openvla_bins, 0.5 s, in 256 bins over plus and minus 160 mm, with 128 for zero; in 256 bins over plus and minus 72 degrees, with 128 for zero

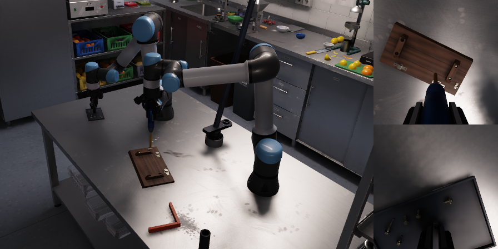R -565 -92 2313, -5 87 50, 1 -50 87, 7. L -170 -48 1795, -6 87 49, -71 -38 59, 32. Camera 1892, 5 -87 -50

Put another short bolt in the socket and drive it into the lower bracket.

128 130 129 128 128 128 25 128 128 128 128 128 128 67
